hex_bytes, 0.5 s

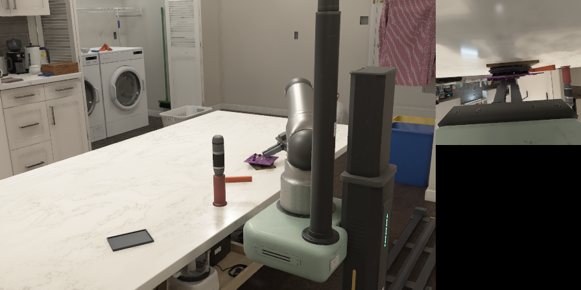R 180 560 1793, -90 37 -24, 26 0 -97, 9. Base. Camera 604, -1 28 96, 100 3 0

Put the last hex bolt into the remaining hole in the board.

8187FA7FC800800800F0A800800800
